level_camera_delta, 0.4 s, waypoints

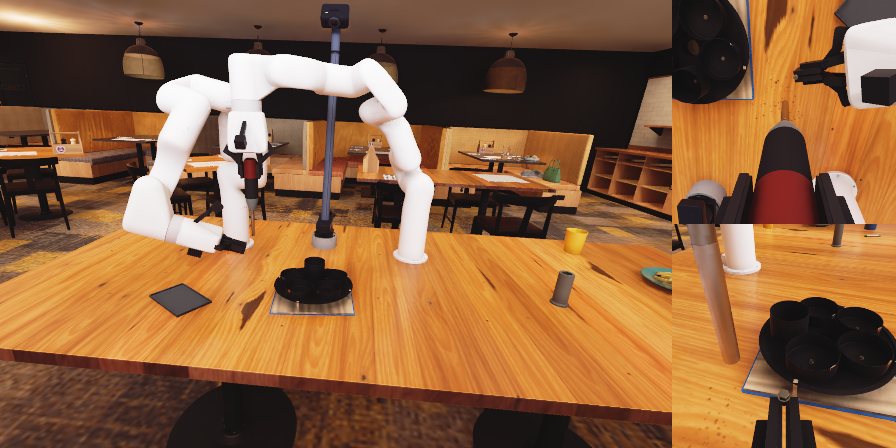R -263 359 884, 92 34 22, 23 -1 -97, 2. L -227 147 924, 2 100 4, -100 2 -3, 37. Camera 488, 1 30 95, 100 -4 0

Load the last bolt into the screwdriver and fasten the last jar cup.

R508497502501501500498 L500499500500500500463
